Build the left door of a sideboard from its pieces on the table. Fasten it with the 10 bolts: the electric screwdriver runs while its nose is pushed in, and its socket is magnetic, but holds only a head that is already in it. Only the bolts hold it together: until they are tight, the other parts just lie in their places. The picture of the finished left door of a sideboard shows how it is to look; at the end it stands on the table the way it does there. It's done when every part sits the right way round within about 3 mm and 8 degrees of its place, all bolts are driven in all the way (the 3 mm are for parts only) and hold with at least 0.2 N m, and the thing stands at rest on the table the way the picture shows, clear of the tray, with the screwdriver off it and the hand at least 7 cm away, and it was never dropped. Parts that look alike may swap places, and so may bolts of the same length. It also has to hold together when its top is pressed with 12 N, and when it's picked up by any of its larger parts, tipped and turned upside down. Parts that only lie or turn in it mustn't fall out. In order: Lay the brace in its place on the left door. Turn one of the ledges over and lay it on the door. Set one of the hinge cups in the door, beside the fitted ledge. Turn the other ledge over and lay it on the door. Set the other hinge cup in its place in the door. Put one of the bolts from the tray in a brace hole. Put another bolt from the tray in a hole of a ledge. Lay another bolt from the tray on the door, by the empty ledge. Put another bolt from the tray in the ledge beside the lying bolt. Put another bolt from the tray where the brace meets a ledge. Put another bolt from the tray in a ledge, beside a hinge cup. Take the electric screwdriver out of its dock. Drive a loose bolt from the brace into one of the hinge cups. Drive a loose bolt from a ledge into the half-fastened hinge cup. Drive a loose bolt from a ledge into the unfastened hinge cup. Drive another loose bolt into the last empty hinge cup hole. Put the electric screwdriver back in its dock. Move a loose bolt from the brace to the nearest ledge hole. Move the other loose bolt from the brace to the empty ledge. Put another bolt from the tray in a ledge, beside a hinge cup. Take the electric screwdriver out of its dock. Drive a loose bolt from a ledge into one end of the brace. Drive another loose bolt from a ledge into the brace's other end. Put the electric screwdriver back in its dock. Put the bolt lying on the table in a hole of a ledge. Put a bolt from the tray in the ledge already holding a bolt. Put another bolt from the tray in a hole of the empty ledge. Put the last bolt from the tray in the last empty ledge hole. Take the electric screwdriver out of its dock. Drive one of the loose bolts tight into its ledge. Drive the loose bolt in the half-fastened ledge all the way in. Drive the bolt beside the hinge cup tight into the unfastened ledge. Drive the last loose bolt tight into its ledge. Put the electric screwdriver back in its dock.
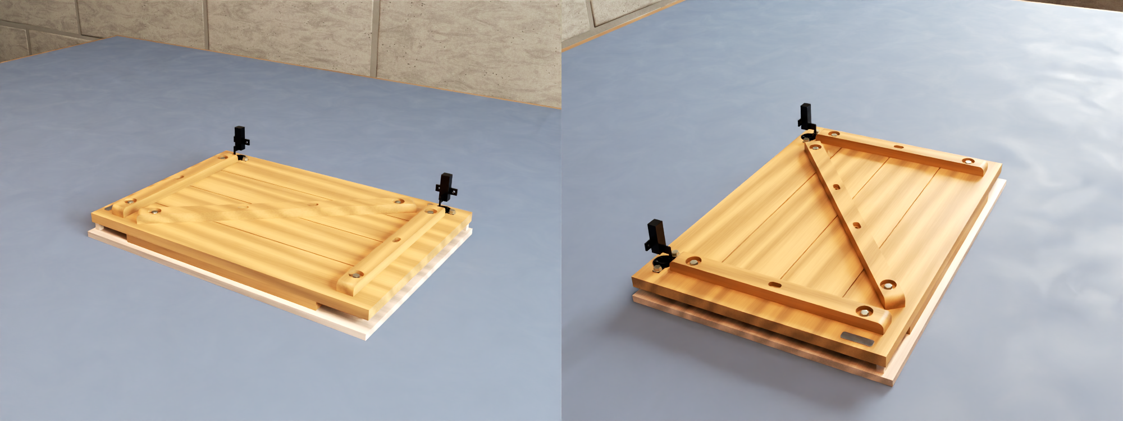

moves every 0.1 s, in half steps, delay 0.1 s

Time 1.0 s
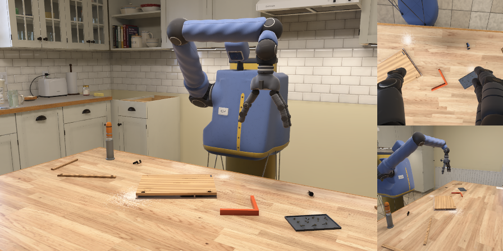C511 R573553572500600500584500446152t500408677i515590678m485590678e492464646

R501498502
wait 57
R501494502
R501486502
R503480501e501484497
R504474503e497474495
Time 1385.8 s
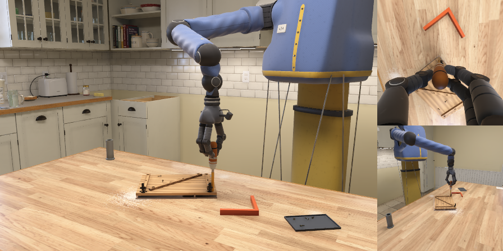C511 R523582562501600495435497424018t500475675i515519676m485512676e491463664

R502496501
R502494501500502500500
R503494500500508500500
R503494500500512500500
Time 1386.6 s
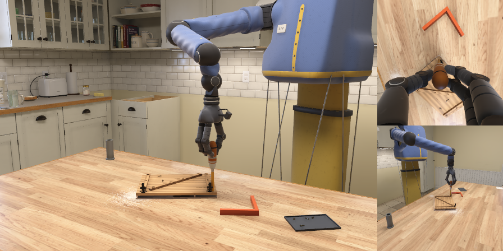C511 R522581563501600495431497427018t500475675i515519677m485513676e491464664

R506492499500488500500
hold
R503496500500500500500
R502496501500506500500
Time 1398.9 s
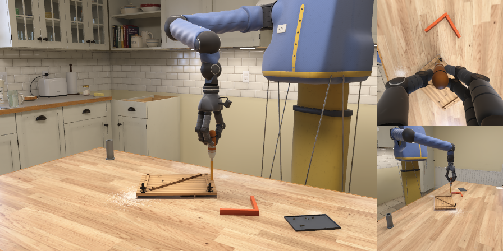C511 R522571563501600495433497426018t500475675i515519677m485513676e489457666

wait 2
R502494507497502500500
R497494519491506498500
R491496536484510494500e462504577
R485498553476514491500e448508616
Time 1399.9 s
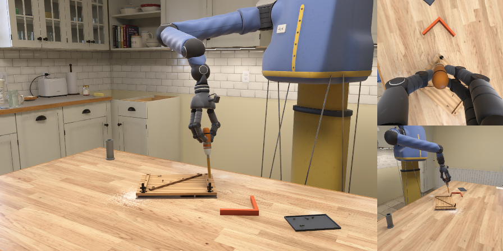C511 R518571577507596473422488438018t500475675i515519677m485513676e477463698

R482512563468518482500
R482514566468518482500e505560673
R482520568465518476500
R479530569462518474500
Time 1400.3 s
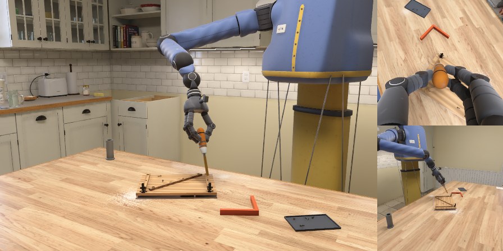C511 R513574590514586451413486452018t500475675i515519677m485513676e474475734

R478538567462518474500e544566664
R481536557465516473500
R486532545470512477500
R492524535480508486500
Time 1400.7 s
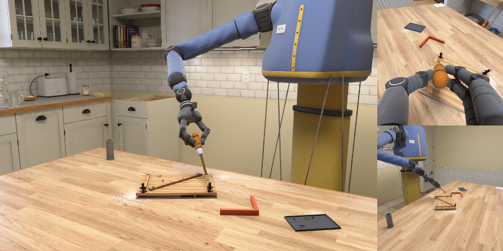C511 R509582604521565427405495468018t500475675i515519677m485513676e482488767

R496520523491504492500
R501520508495502496500
R501518498
hold
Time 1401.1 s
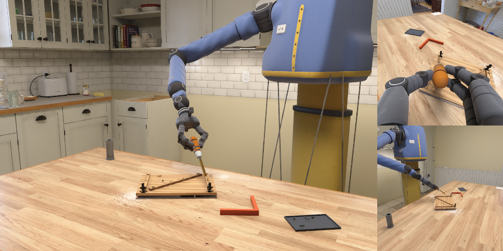C511 R508587608523559422404498471018t500475675i515519677m485513676e487493776

hold
hold
hold
hold
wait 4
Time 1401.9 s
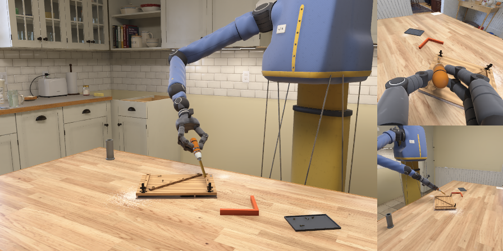C511 R508588608523559422404498471018t500475675i515519677m485513676e487494775

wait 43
R503498500
R504500493500502497500e499500492
R504504485502506491500
R505508478505510488500
R507512472506510484500
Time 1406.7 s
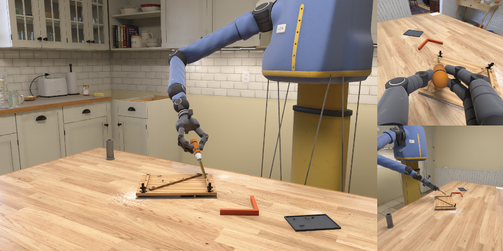C511 R508589606523559422404503474018t500475675i515519677m485513676e487495774

R508506475504510485500
R506502484503508490500
R505500494
R504498498
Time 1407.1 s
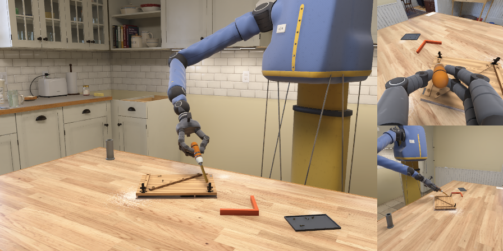C511 R509591601524559423403513480018t500475675i515519677m485513676e487498769

hold
hold
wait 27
R505498497
R506500492
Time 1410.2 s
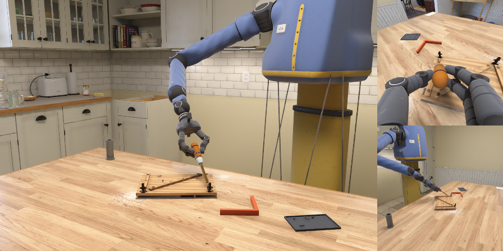C511 R509592601523559423403513480018t500475675i515519677m485513676e487499769

R505500494
R505500497
R504500498
R504500498
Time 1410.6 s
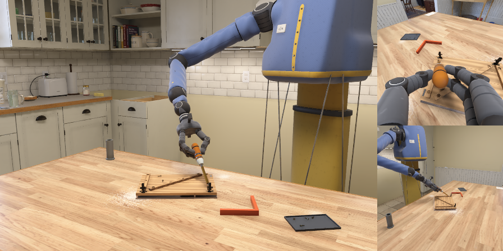C511 R509592600523559423403513480018t500475675i515519677m485513676e487499768

R503500497
R504500495
R504500495
R503500497
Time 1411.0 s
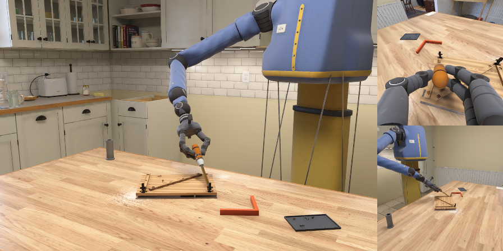C511 R510593600523559423403513480018t500475675i515519677m485513676e488500767

R503500497
R504500498
R505500497
R503496500
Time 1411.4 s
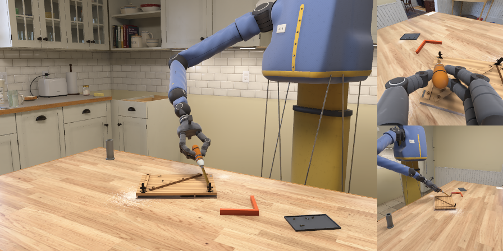C511 R510594599523559423403513480018t500475675i515519677m485513676e488501766

hold
hold
hold
hold
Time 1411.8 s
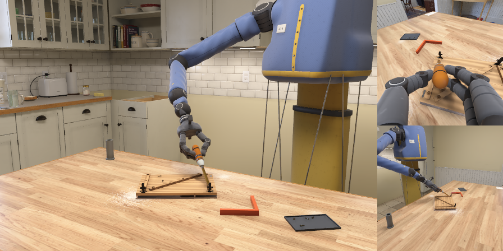C511 R510594599523559423403513480018t500475675i515519677m485513676e488501767

hold
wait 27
R501492506
R500486513
R496480523502502501500
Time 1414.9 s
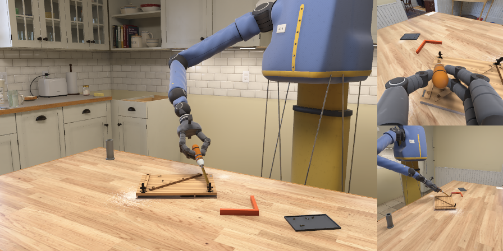C511 R510593600523559423403513480018t500475675i515519677m485513676e488500767

R493478530
R490476531503500500500
R491476526
R494482516502500501500
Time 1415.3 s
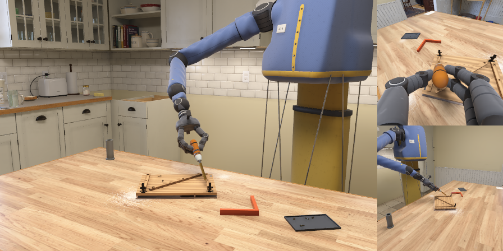C511 R507589606522561424403513481018t500475675i515519677m485513676e488497773

hold
hold
hold
hold
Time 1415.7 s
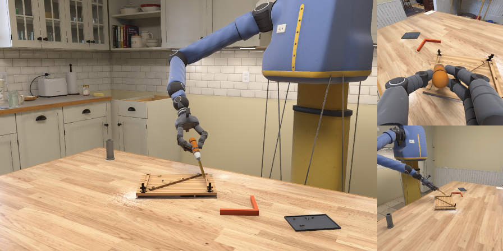C511 R507588608522561424402512481018t500475675i515519677m485513676e487495775

hold
hold
hold
hold
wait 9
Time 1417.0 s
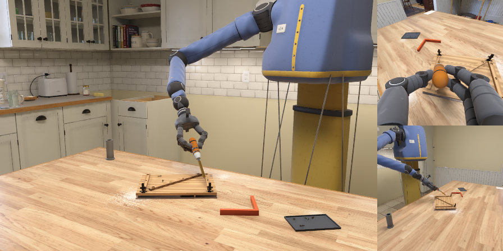C511 R507588608522561424403512481018t500475675i515519677m485513676e487495775

hold
hold
hold
hold
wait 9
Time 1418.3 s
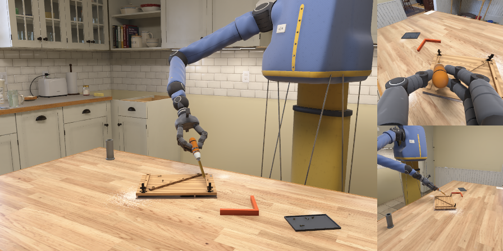C511 R507588608522561424403512481018t500475675i515519677m485513676e487495775

hold
hold
hold
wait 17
R504494495501496506500
